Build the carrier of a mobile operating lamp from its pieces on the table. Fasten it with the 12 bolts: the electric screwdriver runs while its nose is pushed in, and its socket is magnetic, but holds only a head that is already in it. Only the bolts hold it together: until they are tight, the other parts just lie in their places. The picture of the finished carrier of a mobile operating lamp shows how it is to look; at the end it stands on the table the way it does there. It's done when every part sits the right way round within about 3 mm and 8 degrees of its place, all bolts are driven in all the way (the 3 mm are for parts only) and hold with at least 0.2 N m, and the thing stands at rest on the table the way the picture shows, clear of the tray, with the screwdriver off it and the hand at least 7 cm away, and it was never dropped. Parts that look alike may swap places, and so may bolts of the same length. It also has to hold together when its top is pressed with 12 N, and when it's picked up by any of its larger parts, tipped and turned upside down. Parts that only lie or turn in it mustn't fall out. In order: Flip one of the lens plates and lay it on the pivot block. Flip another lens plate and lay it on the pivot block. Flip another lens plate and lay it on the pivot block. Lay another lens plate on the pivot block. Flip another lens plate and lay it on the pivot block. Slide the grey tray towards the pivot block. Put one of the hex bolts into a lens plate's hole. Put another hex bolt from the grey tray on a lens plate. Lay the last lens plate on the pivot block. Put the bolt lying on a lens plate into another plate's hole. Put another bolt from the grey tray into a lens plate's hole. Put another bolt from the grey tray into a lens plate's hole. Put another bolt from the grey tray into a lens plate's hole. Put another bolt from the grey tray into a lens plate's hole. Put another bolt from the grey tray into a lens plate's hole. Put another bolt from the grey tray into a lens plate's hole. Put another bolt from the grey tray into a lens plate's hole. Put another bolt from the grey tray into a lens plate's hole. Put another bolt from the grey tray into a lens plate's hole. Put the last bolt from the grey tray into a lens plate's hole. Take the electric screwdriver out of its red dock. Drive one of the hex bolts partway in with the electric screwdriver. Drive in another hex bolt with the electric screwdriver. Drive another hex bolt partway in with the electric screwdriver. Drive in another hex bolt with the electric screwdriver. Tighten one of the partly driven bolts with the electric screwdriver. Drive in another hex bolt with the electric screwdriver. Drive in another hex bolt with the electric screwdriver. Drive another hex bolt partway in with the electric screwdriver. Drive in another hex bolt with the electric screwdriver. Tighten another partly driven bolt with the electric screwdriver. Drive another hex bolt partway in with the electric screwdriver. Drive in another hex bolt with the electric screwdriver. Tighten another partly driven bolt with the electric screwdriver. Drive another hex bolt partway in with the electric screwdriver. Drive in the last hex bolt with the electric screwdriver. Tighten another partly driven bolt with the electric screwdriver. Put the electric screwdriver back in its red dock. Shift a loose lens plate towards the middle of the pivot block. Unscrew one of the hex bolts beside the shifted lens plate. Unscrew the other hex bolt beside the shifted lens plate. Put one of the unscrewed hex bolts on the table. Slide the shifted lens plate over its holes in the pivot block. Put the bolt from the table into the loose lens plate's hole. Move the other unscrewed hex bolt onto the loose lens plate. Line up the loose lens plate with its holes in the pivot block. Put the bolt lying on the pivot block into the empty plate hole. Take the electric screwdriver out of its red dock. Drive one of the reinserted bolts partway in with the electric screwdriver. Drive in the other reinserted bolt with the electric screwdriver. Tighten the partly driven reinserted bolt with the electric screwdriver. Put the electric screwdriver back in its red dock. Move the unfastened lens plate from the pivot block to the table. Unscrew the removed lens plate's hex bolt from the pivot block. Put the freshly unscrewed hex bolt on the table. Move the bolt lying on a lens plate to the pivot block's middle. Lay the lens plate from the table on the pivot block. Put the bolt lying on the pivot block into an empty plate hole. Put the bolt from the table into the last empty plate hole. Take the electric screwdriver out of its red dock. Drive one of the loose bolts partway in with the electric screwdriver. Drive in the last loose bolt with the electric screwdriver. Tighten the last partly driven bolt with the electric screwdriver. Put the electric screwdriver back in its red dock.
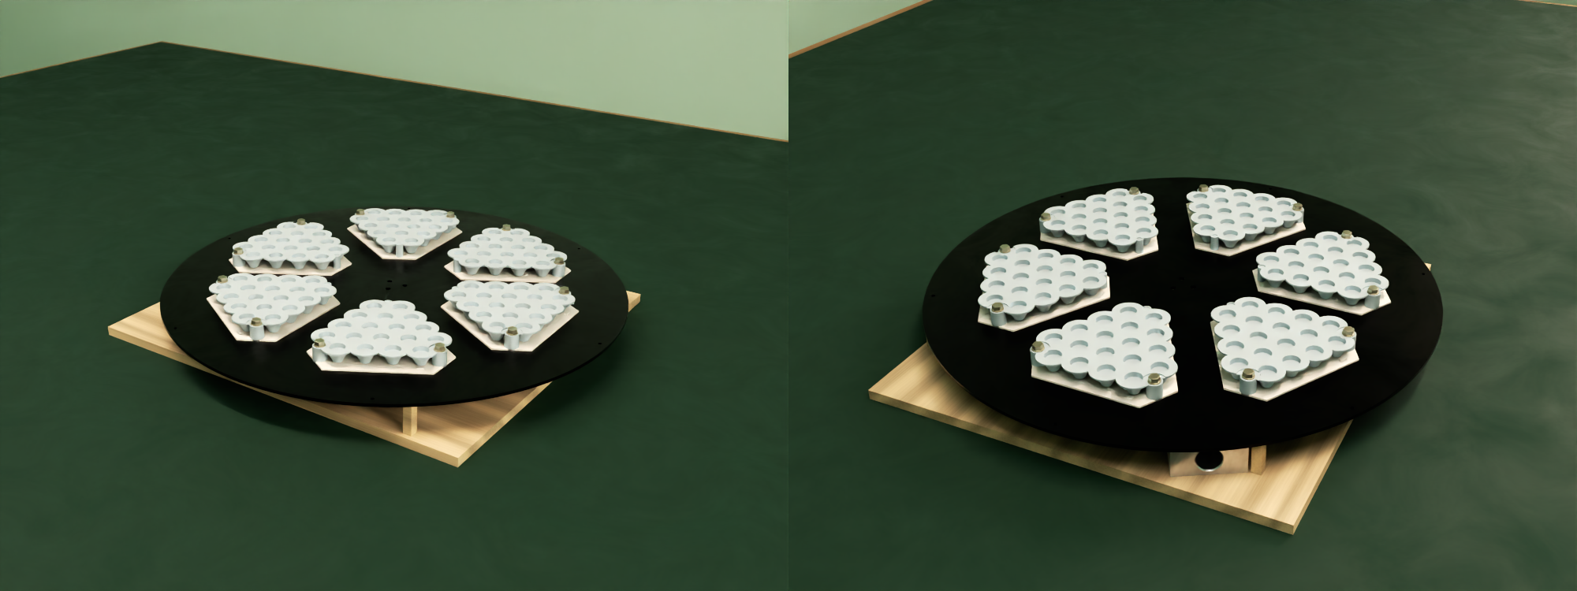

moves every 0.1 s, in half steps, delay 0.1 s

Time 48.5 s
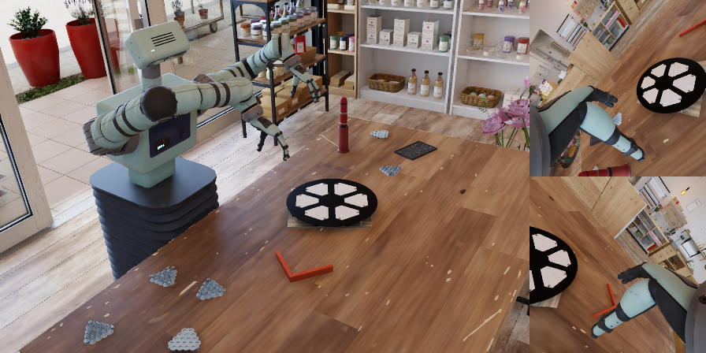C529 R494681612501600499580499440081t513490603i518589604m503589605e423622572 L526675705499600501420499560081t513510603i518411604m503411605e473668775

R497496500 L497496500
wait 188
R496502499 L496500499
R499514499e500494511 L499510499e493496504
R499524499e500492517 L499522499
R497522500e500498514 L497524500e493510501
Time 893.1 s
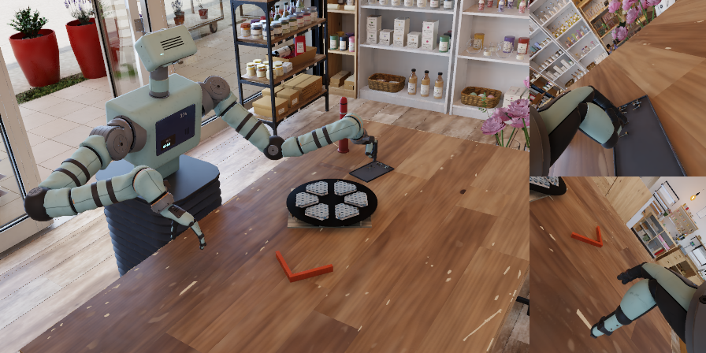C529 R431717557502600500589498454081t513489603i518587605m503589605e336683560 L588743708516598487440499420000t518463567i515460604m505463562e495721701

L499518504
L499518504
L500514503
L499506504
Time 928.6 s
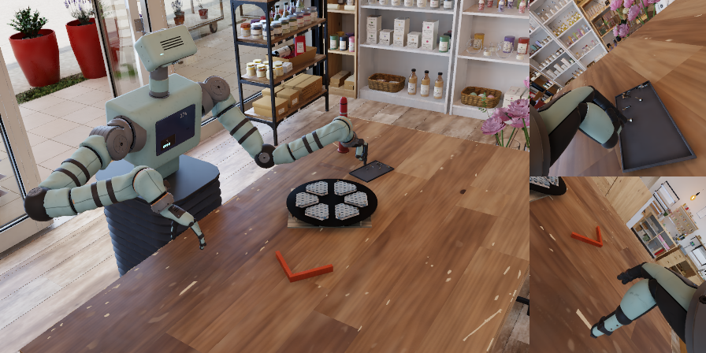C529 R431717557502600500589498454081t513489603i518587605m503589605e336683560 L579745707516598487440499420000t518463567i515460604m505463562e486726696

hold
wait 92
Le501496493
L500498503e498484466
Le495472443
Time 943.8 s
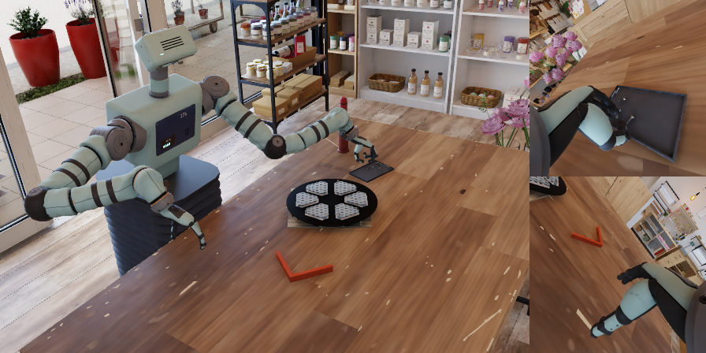C529 R431717557502600499589498454081t513489603i518587605m503589605e336683560 L583749711497597474400496495006t514474590i515447591m505463562e495714689

L501504496
L500504494499498501500
L497504494
L499504496500498500500
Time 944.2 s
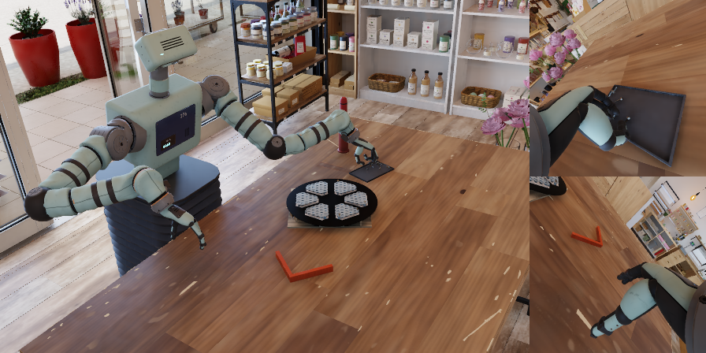C529 R431717557502600499589498454081t513489603i518587605m503589605e336683560 L583750709496597474400494493006t514474590i515447591m505463562e494715689

L500506497
L499506499
L499506501
L500506503
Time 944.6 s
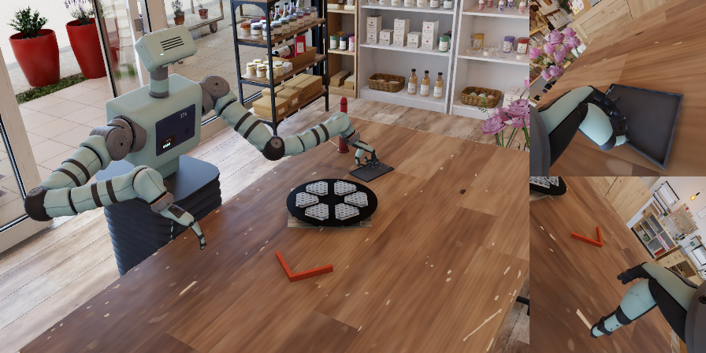C529 R431717557502600500589498454081t513489603i518587605m503589605e336683560 L583752709497597475400494493006t514474590i515447591m505463562e494716689

L500508503
L500508503
L500508503
L499496501
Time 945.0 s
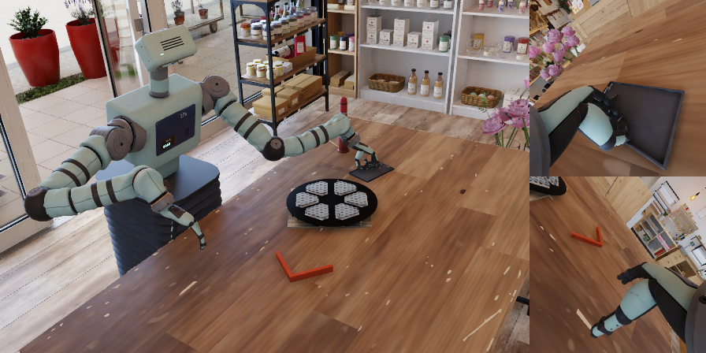C529 R431717557502600499589498454081t513489603i518587605m503589605e336683560 L584754709497597475400495493006t514474590i515448591m505463562e493716690

L497496503
L500498503
hold
hold
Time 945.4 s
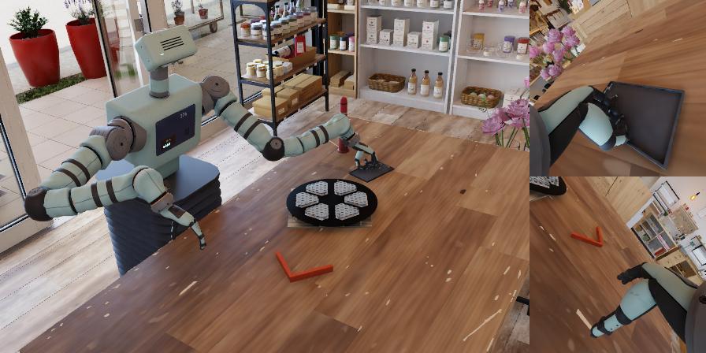C529 R431717557502600500589498454081t513489603i518587605m503589605e336683560 L583754709497597475400495493006t514474590i515448591m505463562e493716690

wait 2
L499500501
L499502501t500498500i500502500
L499502501t500498499
Lt501495499i501504499m500500498
Lt501494498i501505498m500500497
Lt500497499i500503499
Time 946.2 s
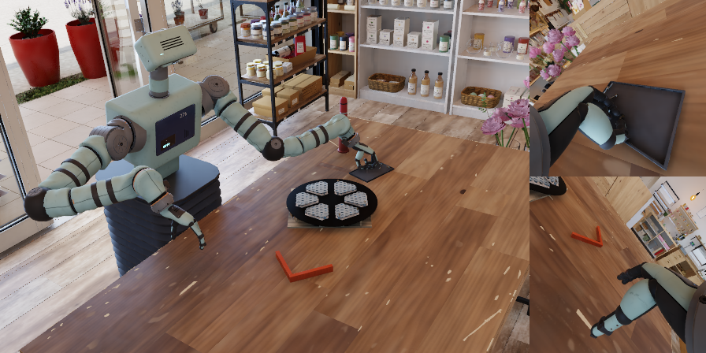C529 R431717557502600500589498454081t513489603i518587605m503589605e336683560 L583754709497597475400495493000t515470589i516451590m505463560e493716690

L499500501t500497498i500503499m500500497
Lt500497499i500502500m500500497
Li500503500
Lt500497500m500500497
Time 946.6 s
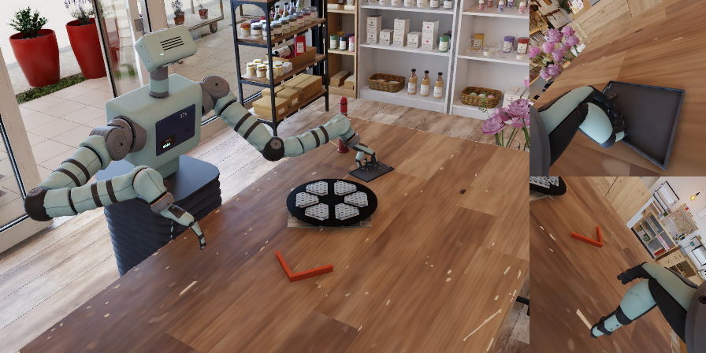C529 R431717557502600500589498454081t513489603i518587605m503589605e336683560 L583754709497597475400495493000t515466588i516454589m506463557e493717690

Lt500500501i500500501
Lt500499500i500501500
Lt500499500i500501500
hold
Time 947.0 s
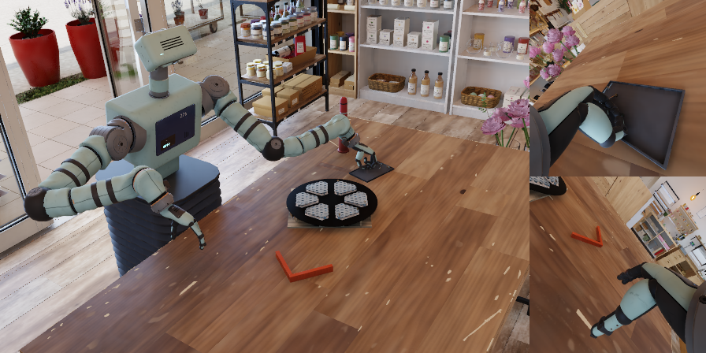C529 R431717557502600500589498454081t513489603i518587605m503589605e336683560 L583754709497597475400495493000t515466588i516454590m506463555e493717690

Lm500500501
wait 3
Le497510511
L500498503e488534537
Lm500500499e484550561
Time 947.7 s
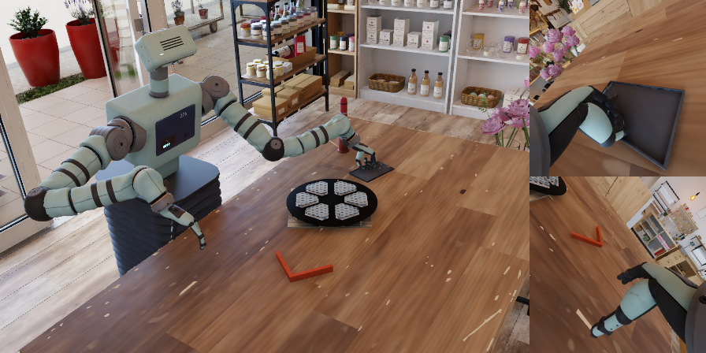C529 R431717557502600500589498454081t513489603i518587605m503589605e336683560 L584754709497597475400495493000t515466589i516454590m506463556e492720694

Lt500499500e484550575
Li500501500e488542585
Le491532590
Lm500500501e495522598
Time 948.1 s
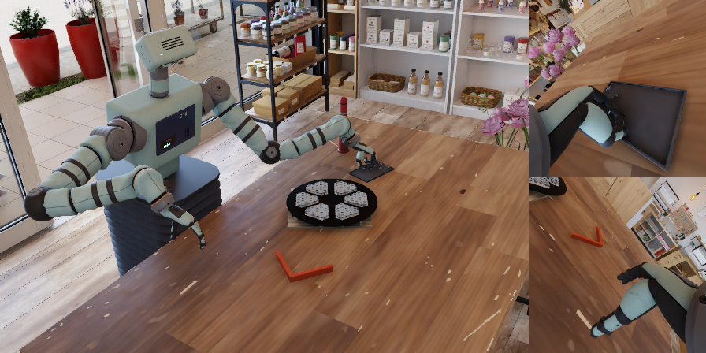C529 R431717557502600500589498454081t513489603i518587605m503589605e336683560 L584754709497597476400495492000t515466589i516454590m506463555e489729711

Le499510602
Le503496603
Lm500500501e509482603
L497498500e514468601
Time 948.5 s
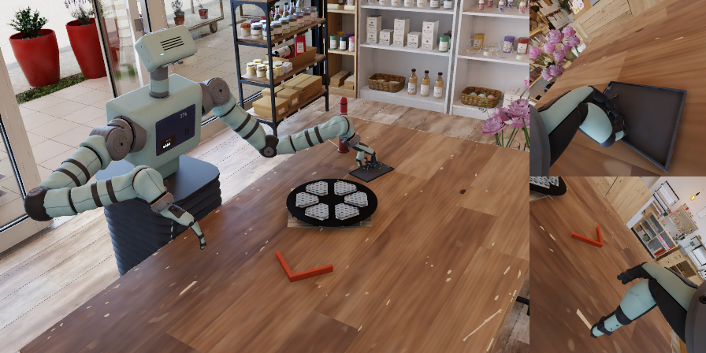C529 R431717557502600500589498454081t513489603i518587605m503589605e336683560 L584754709497597476400495492000t515466589i516454590m506463556e490729733

Le519454594
Lt500500501e522448579
L497494503m500500501
L496486501e507484516
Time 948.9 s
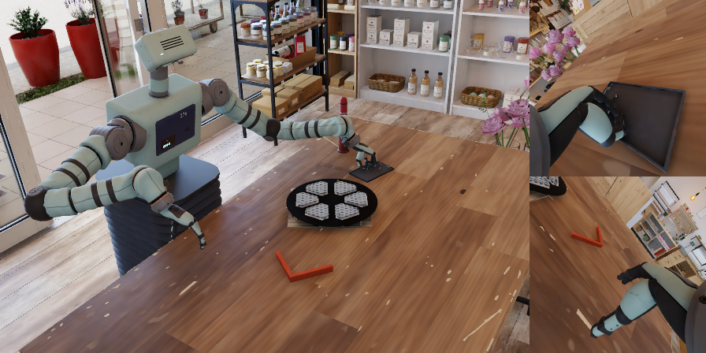C529 R431717557502600499589498454081t513489603i518587605m503589605e337683560 L584754709497597476400495492000t515466589i516454590m506463556e493720749

L497470500t500499500
L497460500i500501500
L492462500500498500500
L486468500500494500500
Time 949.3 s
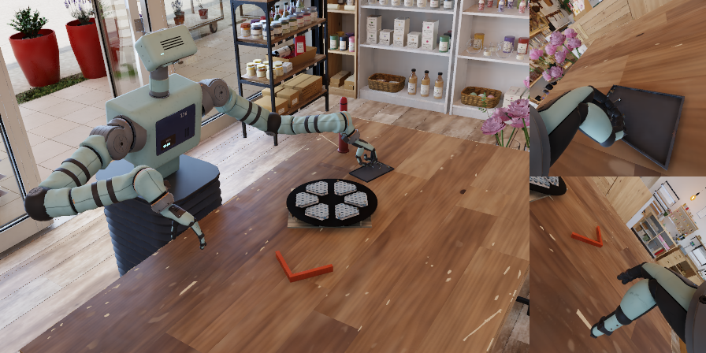C529 R431717557502600499589498454081t513489603i518587605m503589605e337683560 L583748709497597475400495492000t515466590i516454591m506463557e494718751

L475480500500492500500
L465492498500490500500
L460496500500486500500
L459498501499486501500
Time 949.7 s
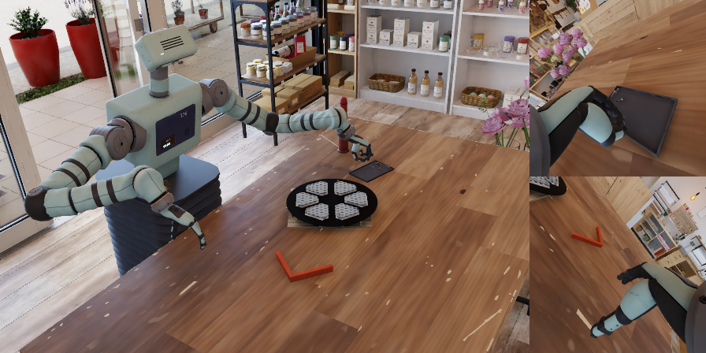C529 R431717557502600499589498454081t513489603i518587605m503589605e337683560 L577745708499597475401495485000t515466590i516455591m506463557e490720754

L458500502499486501500
L455502502500486500500
L453502501500486500500
L453502498500486503500
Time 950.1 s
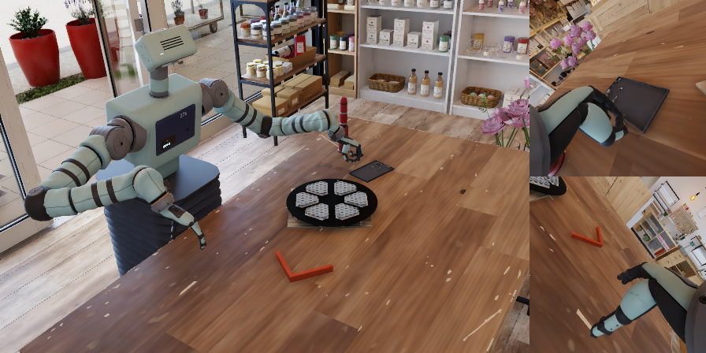C529 R431717557502600499589498454081t513489603i518587605m503589605e337683560 L567746709503597475404496474000t515466590i516455591m506463557e484725756

L455502502501486501500
L456502504500486500500
L456500501499486501500
L455500500501486501500
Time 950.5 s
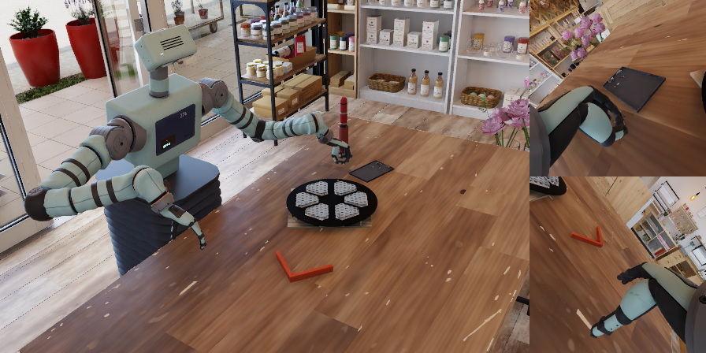C529 R431717557502600499589498454081t513489603i518587605m503589605e337683560 L557746709505597475407495463000t515466590i516455591m506463557e478729757

L456500501501486501500
L458500500500486500500
L458502500500486500500
L458502500500486503500
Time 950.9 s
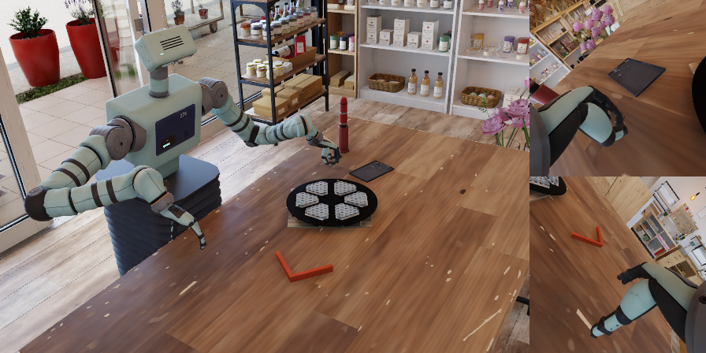C529 R431717557502600499589498454081t513489603i518587605m503589605e337683560 L548747709508597476412496453000t515466590i516455591m506463557e471734755

L459504498500486503500
L462506498500486500500i500502499
L472514500500490500500e480508500
L482518501e493496515
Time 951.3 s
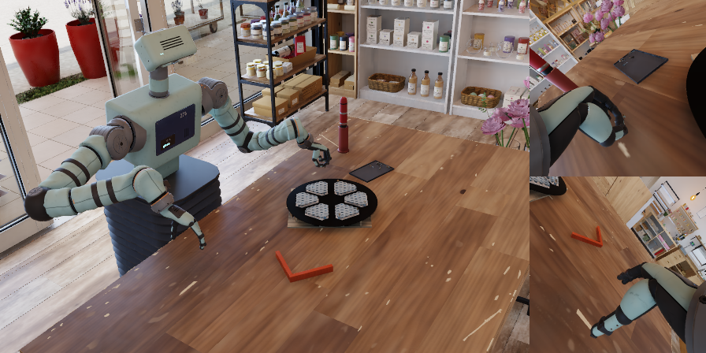C529 R431717557502600499589498454081t513489603i518587605m503589605e337683560 L539749708510597476417495444000t515466590i516455591m506463557e465738752

L491518503501498501500
L497512503
L499504501
hold
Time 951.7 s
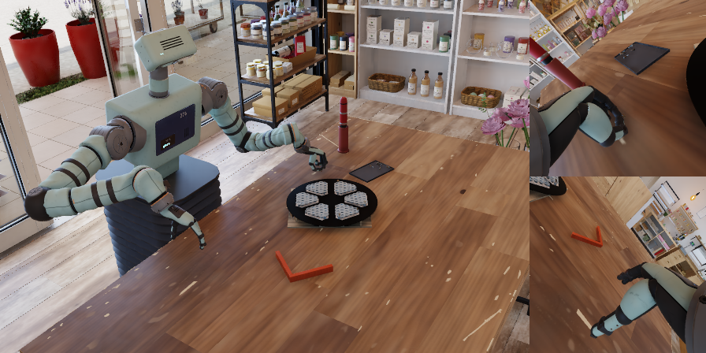C529 R431717557502600499589498454081t513489603i518587605m503589605e337683560 L537752709510597477418495443000t515466590i516455591m506463557e464737754

hold
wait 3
L501500501
hold
L499502501
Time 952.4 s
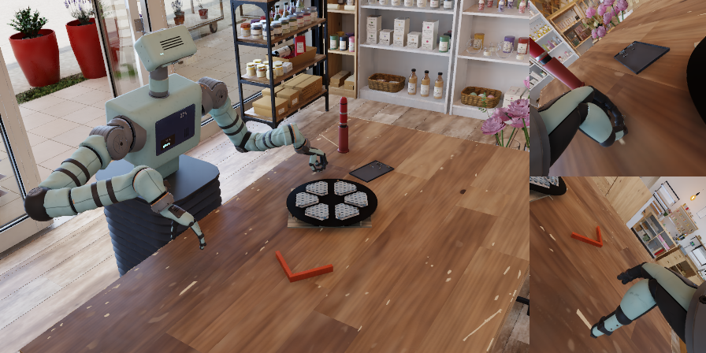C529 R431717557502600499589498454081t513489603i518587605m503589605e337683560 L538753709510597477418495443000t515466590i516455591m506463557e464737754

L499506501
L500508503
L500508503
L499508501
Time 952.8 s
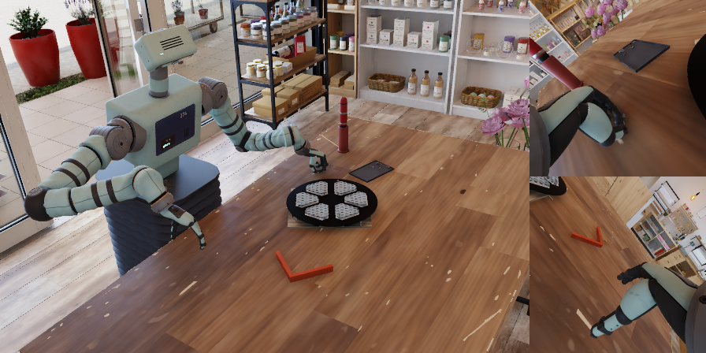C529 R431717557502600499589498454081t513489603i518587605m503589605e337683560 L538755709510597477418495443000t515466590i516455591m506463557e464737755

L499498501
hold
hold
hold
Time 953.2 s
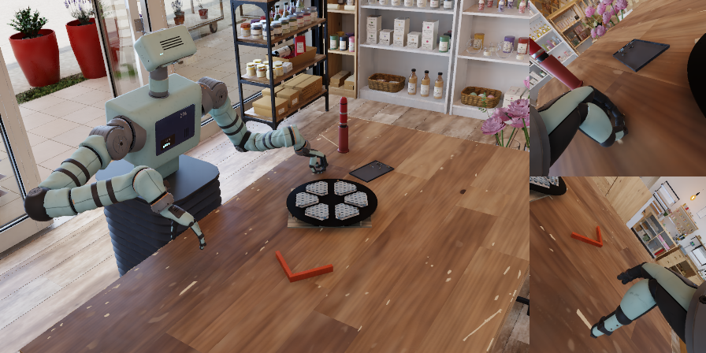C529 R431717557502600500589498454081t513489603i518587605m503589605e337684560 L538755709510597477418495443000t515466590i516455591m506463557e464737755

hold
hold
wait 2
Lt500499500i500501500
L499496501t500501500i500499500
